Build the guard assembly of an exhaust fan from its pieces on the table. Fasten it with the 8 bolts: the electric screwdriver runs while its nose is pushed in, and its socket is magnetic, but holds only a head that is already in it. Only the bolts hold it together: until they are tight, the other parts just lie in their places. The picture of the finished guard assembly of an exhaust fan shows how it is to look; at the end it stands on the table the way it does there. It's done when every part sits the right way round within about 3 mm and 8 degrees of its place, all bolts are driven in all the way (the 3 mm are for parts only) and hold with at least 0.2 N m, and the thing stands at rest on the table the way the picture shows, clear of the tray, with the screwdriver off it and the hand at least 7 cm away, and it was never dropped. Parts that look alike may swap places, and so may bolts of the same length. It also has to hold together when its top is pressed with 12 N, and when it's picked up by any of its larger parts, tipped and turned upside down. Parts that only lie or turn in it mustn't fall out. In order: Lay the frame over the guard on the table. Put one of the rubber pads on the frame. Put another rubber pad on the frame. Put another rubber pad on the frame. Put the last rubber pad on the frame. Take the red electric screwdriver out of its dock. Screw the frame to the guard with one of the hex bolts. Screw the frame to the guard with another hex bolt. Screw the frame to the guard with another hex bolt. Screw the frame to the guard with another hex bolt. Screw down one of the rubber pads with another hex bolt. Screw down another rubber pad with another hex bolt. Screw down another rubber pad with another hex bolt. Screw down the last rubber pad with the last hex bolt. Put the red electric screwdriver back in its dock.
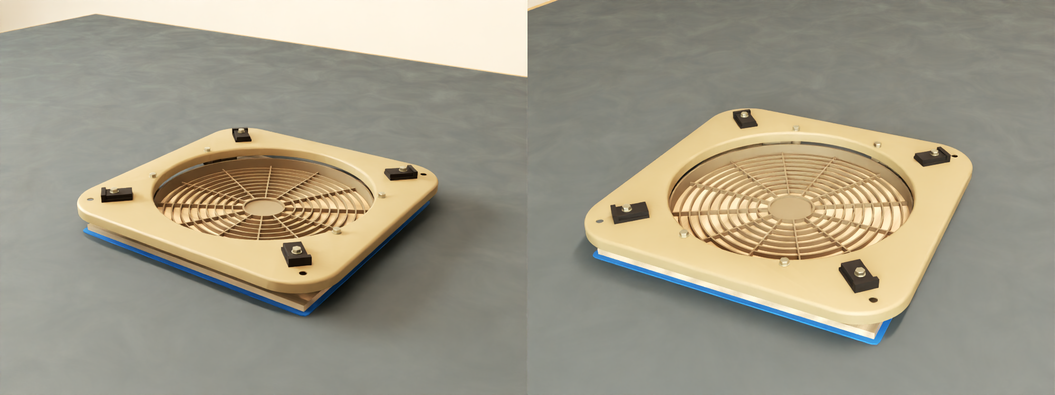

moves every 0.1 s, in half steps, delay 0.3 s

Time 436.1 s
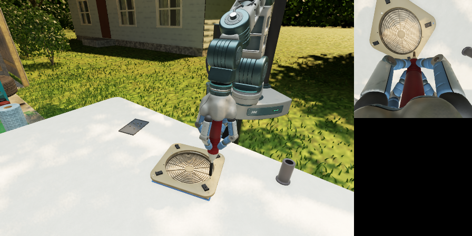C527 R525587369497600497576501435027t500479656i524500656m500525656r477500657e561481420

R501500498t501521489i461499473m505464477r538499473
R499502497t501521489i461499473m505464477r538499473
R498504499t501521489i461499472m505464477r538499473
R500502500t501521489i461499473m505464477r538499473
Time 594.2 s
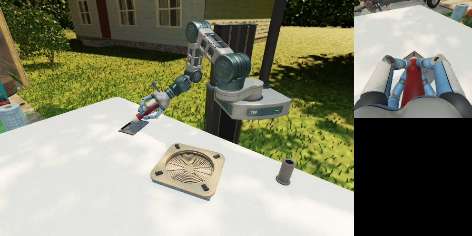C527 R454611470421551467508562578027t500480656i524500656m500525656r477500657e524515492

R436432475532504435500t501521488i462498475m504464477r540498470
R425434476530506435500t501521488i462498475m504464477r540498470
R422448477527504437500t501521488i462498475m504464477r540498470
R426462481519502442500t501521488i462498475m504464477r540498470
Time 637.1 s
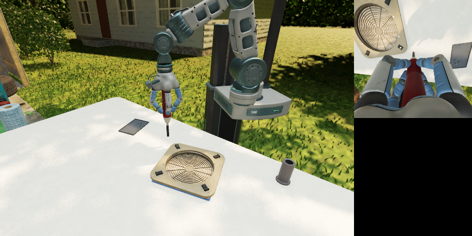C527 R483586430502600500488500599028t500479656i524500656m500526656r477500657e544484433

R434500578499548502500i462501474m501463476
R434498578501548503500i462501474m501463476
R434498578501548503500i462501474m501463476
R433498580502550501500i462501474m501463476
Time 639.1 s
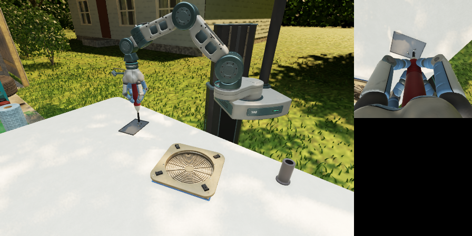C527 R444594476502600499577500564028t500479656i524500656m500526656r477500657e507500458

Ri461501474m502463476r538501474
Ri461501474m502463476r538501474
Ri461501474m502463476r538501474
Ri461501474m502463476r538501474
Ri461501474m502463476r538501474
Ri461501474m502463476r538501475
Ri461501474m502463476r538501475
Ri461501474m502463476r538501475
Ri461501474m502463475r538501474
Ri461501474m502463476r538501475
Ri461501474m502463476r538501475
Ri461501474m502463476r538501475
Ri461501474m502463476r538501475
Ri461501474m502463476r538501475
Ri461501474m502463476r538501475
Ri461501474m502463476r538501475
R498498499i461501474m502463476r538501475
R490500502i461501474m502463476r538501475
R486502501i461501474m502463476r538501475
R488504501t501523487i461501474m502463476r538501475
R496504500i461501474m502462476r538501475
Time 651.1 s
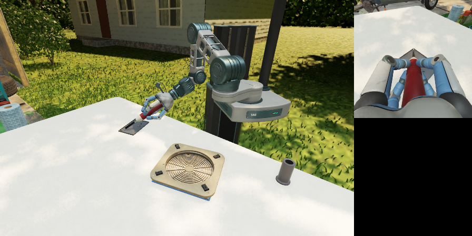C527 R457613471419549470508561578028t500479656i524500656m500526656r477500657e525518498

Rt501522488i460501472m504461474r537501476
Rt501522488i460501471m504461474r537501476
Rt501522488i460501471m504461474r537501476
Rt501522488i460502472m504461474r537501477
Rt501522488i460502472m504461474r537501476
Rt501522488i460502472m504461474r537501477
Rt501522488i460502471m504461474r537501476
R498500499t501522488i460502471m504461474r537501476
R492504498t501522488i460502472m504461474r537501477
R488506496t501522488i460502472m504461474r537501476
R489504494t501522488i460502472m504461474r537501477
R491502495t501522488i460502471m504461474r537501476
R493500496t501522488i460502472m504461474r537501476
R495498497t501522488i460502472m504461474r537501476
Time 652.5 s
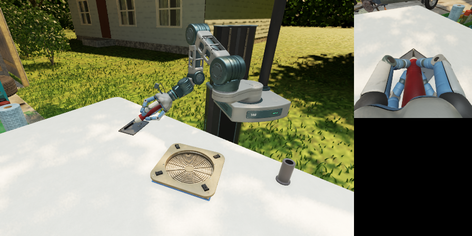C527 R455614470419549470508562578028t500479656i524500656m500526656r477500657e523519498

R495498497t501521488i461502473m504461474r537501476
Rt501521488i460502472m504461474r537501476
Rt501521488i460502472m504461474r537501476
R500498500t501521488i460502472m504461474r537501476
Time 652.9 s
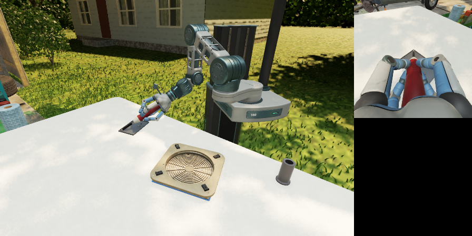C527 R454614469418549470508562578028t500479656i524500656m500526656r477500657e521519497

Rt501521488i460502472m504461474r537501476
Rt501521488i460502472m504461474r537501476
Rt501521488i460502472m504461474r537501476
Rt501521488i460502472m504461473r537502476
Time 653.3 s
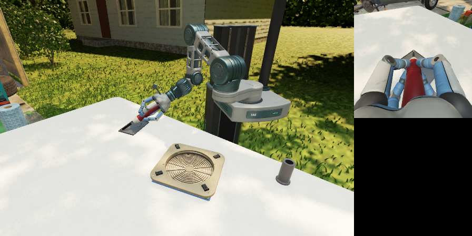C527 R453614469418549470508562578028t500479656i524500656m500526656r477500657e521519497

Rt501521488i460502472m504461473r537502476
Rt501521488i460502472m504461473r537502476
Rt501521488i460502472m504461473r537502476
Rt501521488i460502472m504461473r537502476
Rt501521488i460502472m504461473r537502476
Rt501521488i460502472m504461473r537502476
Rt501521488i460502472m504461473r537502476
Rt501521488i460502472m504461473r537502476
R502500501t501521488i460502472m504461473r537502476
R502502501t501521488i460502472m504461473r537502476
Rt501521488i461502472m504461473r537502476
R499502502t501521488i461502473m504461473r537502476
Rt501521488i461502473m504461473r537502476
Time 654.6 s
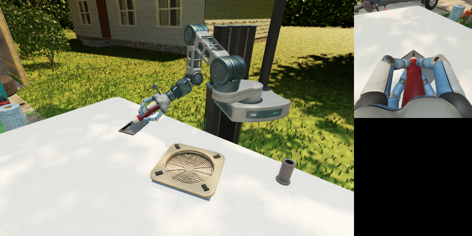C527 R453614469418549470508562578028t500479656i524500656m500526656r477500657e521519497

R500500500508496502500t501521488i461502473m504461473r537502476
R503500499541478513500t501521488i461502473m504461473r537502476
R503502499575458526500t501521488i461502473m504461473r537502476
R501502498591448530500t501521488i461502473m504461473r537502476
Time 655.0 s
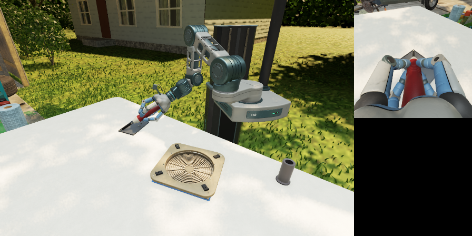C527 R453615469418549470507560579028t500479656i524500656m500526656r477500657e521520497

R500502500592448531500t501521488i461502473m504461473r537502476
R502502501592448531500t501521488i461502473m504461473r537502476
R502502501592446531500t501521488i462502473m504461473r537502476
R499500502592446531500t501521488i462502473m504461473r537502476
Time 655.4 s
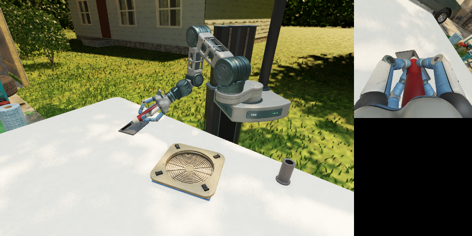C527 R453615469418549471469505595028t500479656i524500656m500526656r477500657e524521491

R499500502594446532500t501521489i462502474m504461474r537502476
R499500502594448532500t501521489i462502474m504461474r537502476
R499500502592448531500t501521489i462502474m504461474r537502476
R500500504592448531500t501521488i462502474m504461474r537502476
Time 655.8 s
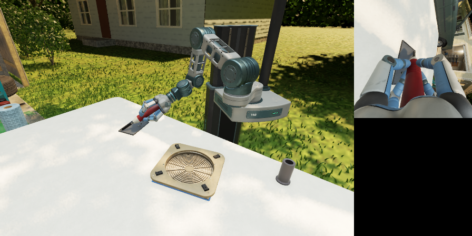C527 R454615470417548471445440558028t500479656i524500656m500526656r477500657e529523486

R499500502575456526500t501521488i462502474m504461474r537502476
R500500500512494502500t501522488i462502474m504461474r537501476
R501500498448532479500t501522488i462502474m504462474r537501476
R498498499413552467500t501522488i462502474m504462474r537501476
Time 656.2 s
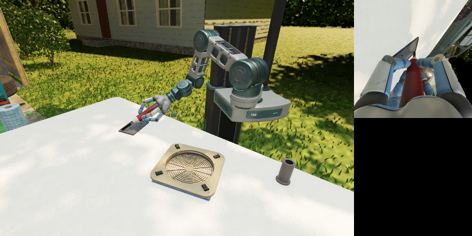C527 R453616470417547470454412491028t500479656i524500656m500525656r477500657e533526482

R498498499411552466500t501522488i462502474m504462474r537501476
R498496499428542473500t501522488i462502474m504462474r537501476
R498496499445534480500t501522488i462502474m504462474r537501476
R498496499452530484500t501522488i462502474m504462474r537501476
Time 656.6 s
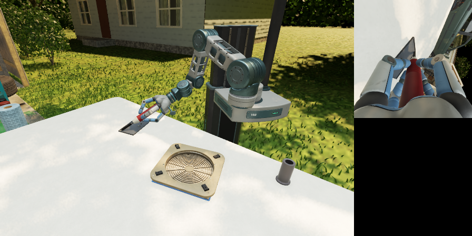C527 R454616470417548471444426537028t500479656i524500656m500525656r477500657e531524483

R496496498454528485500t501522488i462502474m504462474r537501476
R496496500455528483500t501522488i462501474m504462474r537501476
R497494501455528483500t501522488i462501474m504462474r537501476
R497496501454528485500t501522488i462501474m504462474r537501476
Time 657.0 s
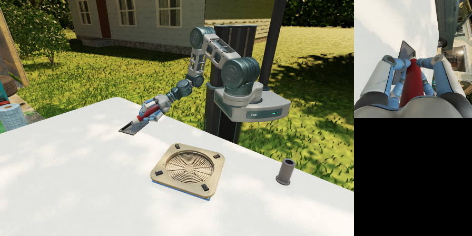C527 R454615469418549471448457574028t500479656i524500656m500525656r477500657e528522486

R497496501454528485500t501522488i462501474m504462474r537501476
R497496501454528485500t501522488i462501474m504462474r537501475
R496496500454528485500t501522488i462501474m504462474r537501475
R496496500455528483500t501522488i462501474m504462474r537501475
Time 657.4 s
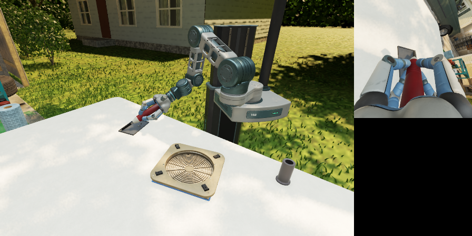C527 R454615469418549470463495593028t500479656i524500656m500525656r477500657e525520490

R497494501455528483500t501522488i462501474m504462474r537501475
R497494501454530485500t501522488i462501474m504462474r537501475
R496496500454530485500t501522488i462501474m504462474r537501475
R496496500454528485500t501521488i462501474m504462474r537501475
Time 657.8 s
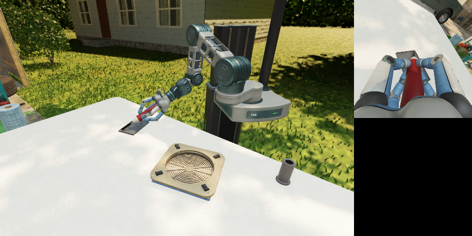C527 R453614469419550470480525595028t500479656i524500656m500525656r477500657e523520492

R500496500458524485500t501521488i462501474m504462474r537501475
R502496501475514491500t501522488i462501474m504462474r537501475
Rt501521488i462501474m504462474r537501475
Rt501521488i462501474m504462474r537501475
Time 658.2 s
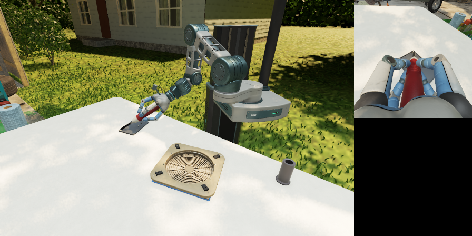C527 R453614469418550470506559581028t500479656i524500656m500526656r477500657e521519496

R502498501500500500500t501521488i462501474m504462474r537501475
Rt501521488i462501474m504462474r537501475
Rt501521488i462501474m504462474r537501475
Rt501521488i462501474m504462474r537501475
Rt501521488i462501474m504462474r538501475
Rt501521488i462501474m504462474r538501475
Rt501521488i462501474m504462474r538501475
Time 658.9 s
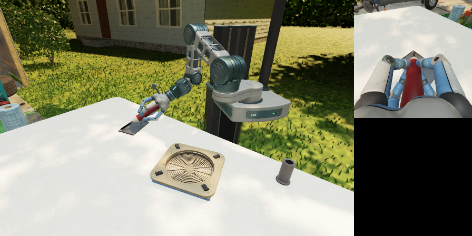C527 R453614469419549470508561578028t500479656i524500656m500526656r477500657e521519496

Rt501521488i462501474m504462474r538501475
Rt501521488i462501474m504462474r538501475
Rt501521488i462501474m504462474r538501475
Rt501521488i462501474m504462474r538501475
R506490501501500498500t501521488i462501474m504462474r538501475
R512480502503500495500t501521488i462501474m504462474r538501475
R505464496509500480500t501521488i462501474m504462474r538501475e513416421
R486448488517500464500t501521488i462501475m504462474r538501475
R467436478525500450500t501521488i462501474m504462474r538501475e518376322
R453432477529502441500t501521488i461501473m504462474r538501475
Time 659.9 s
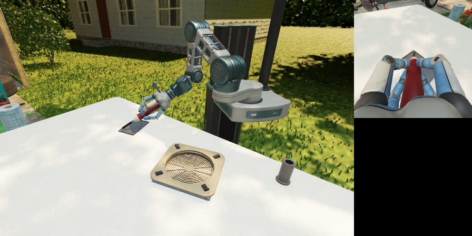C527 R454612469420553470510560579028t500479656i524500656m500526656r477500657e522516495

R438428481529504436500t501521488i461501473m504462474r538501475
R425428478528506434500t501521488i461501473m504462474r538501475
R422444481525506436500t501521488i461501473m504462474r538501475
R424460480518504441500t501521488i461501473m504462474r538501475
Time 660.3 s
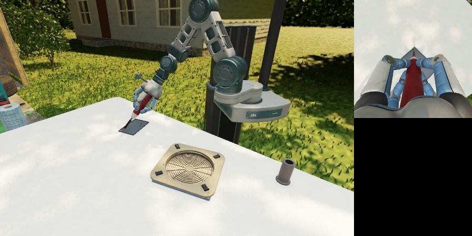C527 R447599465451585484530535589028t500479656i523500656m500526656r477500657e525492459

R437476482513502450500t501521488i461501473m504462474r538501475
R448484488510500460500t501521488i461501473m504462474r538501475
R466490491505500473500t501521488i461501473m504462474r538501474
Rt501521488i461501473m504462474r538501474
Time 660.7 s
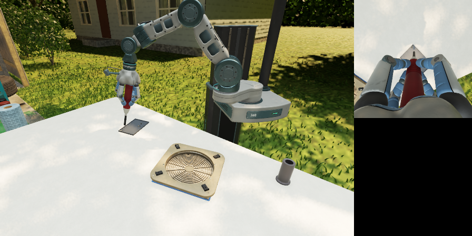C527 R433591462491600497542506591027t500479656i523500656m500525656r477500657e506501455

Rt501521488i461501473m504462474r538501474
Rt501521488i461501473m504462474r538501474
Rt501521488i461501473m504462474r538501474
Rt501521488i461501473m504462474r538501474
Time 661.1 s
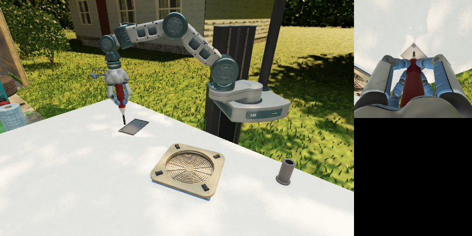C527 R429590461503600499542499591027t500479656i523500656m500525656r477500657e497508455

Rt501521488i461501473m504462474r538501474
Rt501521488i461501473m504462474r538501474
Rt501521488i461501473m504462474r538501474
Rt501521488i461501473m504462474r538501474
Rt501521488i461501473m504462474r538501474
Rt501521488i461501473m504462474r538501474
Rt501521488i461501473m504462474r538501474
Rt501521488i461501473m504462474r538501474
Rt501521488i461501473m504462474r538501474
Rt501521488i461501473m504462474r538501474
Rt501521488i461501473m504462474r538501474
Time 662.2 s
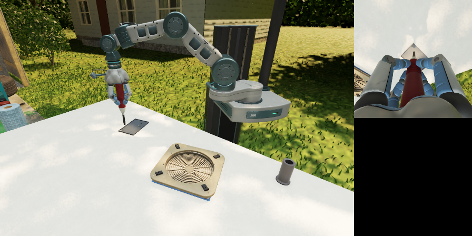C527 R429590461502600499542500591027t500479656i523500656m500525656r477500657e497508455

Rt501521488i461501473m504462474r538501474
Rt501521488i461501473m504462474r538501474
Rt501521488i461501473m504462474r538501474
R500502500t501521488i461501473m504462474r538501474
R498508499t501521488i461501473m504462474r538501474
R498514499t501521488i461501473m504462474r538501474
R500512500t501521488i462501474m504462474r538501474
R503508499t501521488i462501474m504462474r538501474
Rt501521488i462501474m504462474r538501474
R500498500t501521488i462501474m504462474r538501474
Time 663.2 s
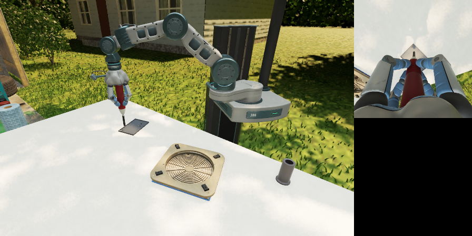C527 R429592461502600499542499591027t500479656i523500656m500525656r477500657e496509455

Rt501521488i462501474m504462474r538501474
Rt501521488i462501474m504462474r538501474
Rt501521488i462501474m504462474r538501474
Rt501521488i462501474m504462474r538501474
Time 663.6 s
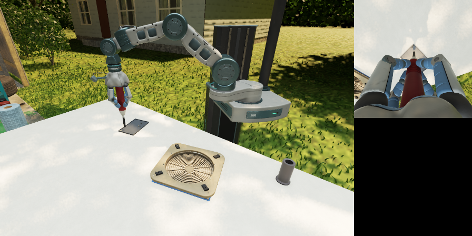C527 R429593461502600499542500591027t500479656i523500656m500525656r477500657e496509455

R500500500t501521488i462501474m504462474r538501474
R501504498t501521488i462501474m503462474r538501474
R501506498t501521488i462501474m503462474r538501474
R501504498t501521489i462501474m503462475r538501474
R502502501t501521489i462501474m503462475r538501474
R502502501t501521488i462501474m503462474r538501474
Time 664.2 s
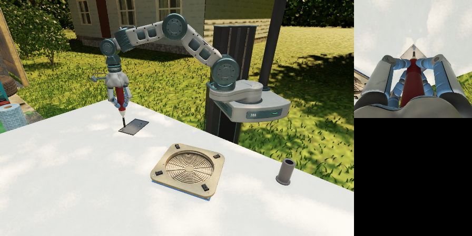C527 R429594461502600499542500591027t500479656i523500656m500525656r477500657e496509455

Rt501521488i462501474m503462474r538501474
R501498498t501521488i462501474m503462474
Rt501521488i462501474m503462474
Rt501521488i462501474m503462474r539501473
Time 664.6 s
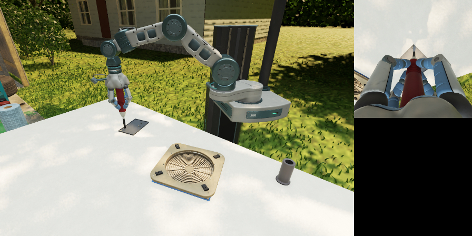C527 R429596461503600499542499591027t500479656i523500656m500525656r477500657e496510455

Rt501521488i462501474m503462474r539501473
Rt501521488i462501474m503462474r539501473
R500494500500502500500t501521488i462501474m503462474r539501473
R497488496500510500500t501521488i462501474m503462474r539501473
R497484494500518500500t501521488i462501474m503462474r539501473
R496488486500528500500t501521488i462501474m503462474r539501473
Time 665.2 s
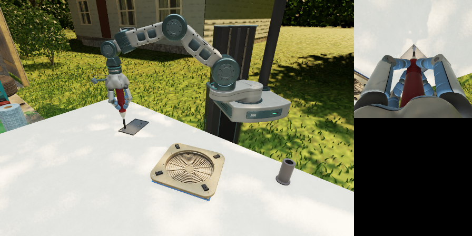C527 R429595460502600499543499590027t500479656i523500656m500525656r477500657e496510455

R495492484500536500500t501521488i462501474m503462474r539501473
R495496484500534500500t501521488i462501474m503462474r539501473
R497498489500528500500t501521488i462501474m503462474r539501473
R498498495t501521488i462501474m503462474r539501473
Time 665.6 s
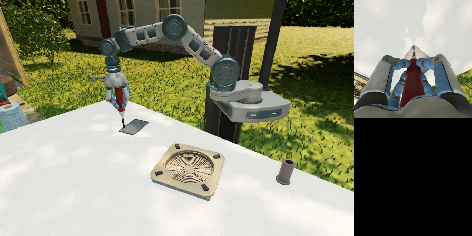C527 R428593458502600499559499581027t500479656i523500656m500525656r477500657e496510454

Rt501521488i462501474m503462474r539501473
R501496498500500500500t501521488i462501474m503462474r539501473
Rt501521488i462501474m503462474r539501473
Rt501521488i462501474m503462474r539501473
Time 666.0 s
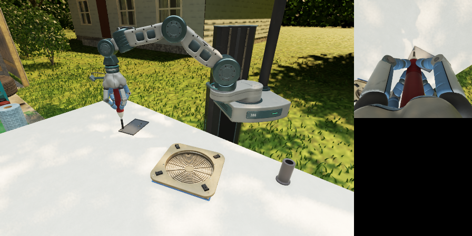C527 R427593456502600499569499573027t500479656i523500656m500525656r477500657e496511453

Rt501521488i462501474m503462474r539501473
Rt501521488i462501474m503462474r539501473
Rt501521488i462501474m503462474r539501473
Rt501521488i462501474m503462474r539501473
Rt501521488i462501474m503462474r539501473
Rt501521488i462501474m503462474r539501473
Rt501521488i462501474m503462474r539501473
Rt501521488i462501474m503462474r539501473
Rt501521489i462501475m503462475r539501473
Rt501521489i462501475m503462475r539501473
Rt501521489i462501475m503462475r539501473
Ri462501475m503462475r539501473
Ri462501475m503462475r539501473
Ri462501475m503462475r539501473
Ri462501475m503462475r539501473
R497498501i462501475m503462475r539501473
R488502505i462501475m503462475r539501473
R483506507i462501475m503462475r539501473
R486508506i462501475m503462475r539501473
R495506502i462501475m503462475r539501473
R500502500i462501475m503462475r539501473
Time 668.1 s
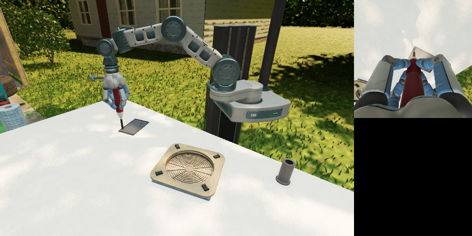C527 R426594457502600499568499573027t500479656i523500656m500525656r477500657e495512453

Ri462501475m503462475
Ri462501475m503462475
Ri462501475m503462475
Ri462501475m503462475
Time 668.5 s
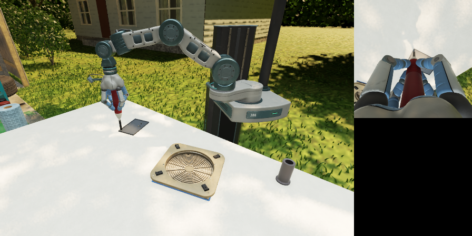C527 R424596457502600499568499573027t500479656i523500656m500525656r477500657e493514454

Rt501521488i462501475m503462475
Rt501521488i462501475m503462475
Rt501521488i462501475m503462475
R500498500i462501475m503462475
R500500500i462501475m503462475
Rt501521489i462501475m503462475
R502500501t501521489i462501475m503462475
R504500505i462501475m503462475
R508500511i462501475m503462475
R508500511500482500500i462501475m503462475
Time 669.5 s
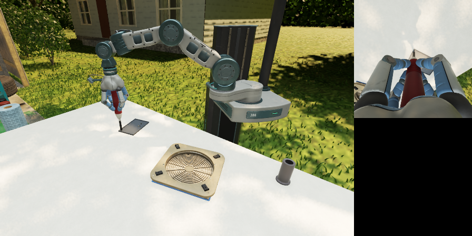C527 R424596457502600499568499573027t500479656i524500656m500525656r477500657e493514454

R505500507502454501500i462501475m503462475
R504498502502434501500i462501475m503462475
R503498499500428500500i462501475m503462475
R499500497501446498500t501521488i462501475m503462474
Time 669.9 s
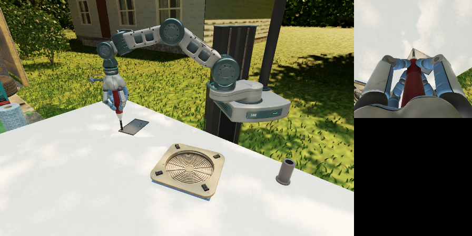C527 R425596459502600499565500576027t500479656i524500656m500525656r477500657e493513455

R495498497501474498500t501521488i462501475m503462474
R495498497t501521488i462501475m503462474
Rt501521488i462501475m503462475
R500498500t501521488i462501475m503462475
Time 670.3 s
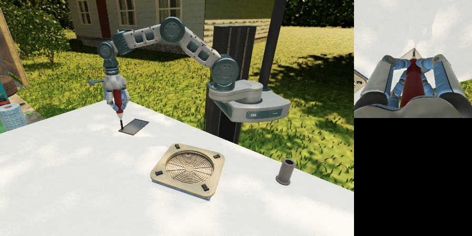C527 R425596459503600500524499597027t500479656i523500656m500525656r477500657e493513455

Rt501521489m503462475
Rt501521489m503462475
Rt501521488m503462475r539500472
Rt501521488m503462475
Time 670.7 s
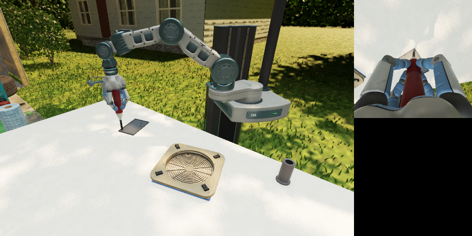C527 R425596459503600500523499597027t500479656i524500656m500525656r477500657e493513455

Rt501521488m503462475
Rm503462475
Rm503462475
Rm503462475
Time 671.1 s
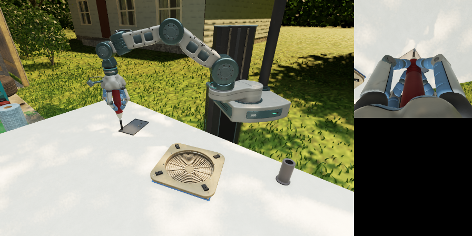C527 R425596459503600500523499597027t500479656i524500656m500525656r477500657e493513455

Rm503462475
Rm503462475
Rm503462475
Rt501521488m503462475
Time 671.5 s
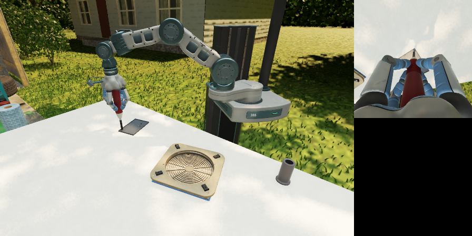C527 R425596459503600500523499597027t500479656i524500656m500525656r477500657e493513455

Rt501521488m503462475
Rt501521488m503462475
R501498498499492502500t501521488m503462475
R501498498499482502500t501521488m503462475
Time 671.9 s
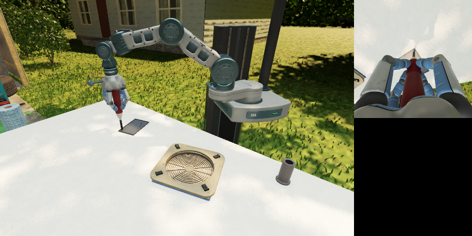C527 R425596459503600500523499597027t500479656i524500656m500525656r477500657e493513455

R501498498500480500500t501521488m503462475
Rt501521488m503462475
Rt501521488m503462475
Rt501521488m503462475
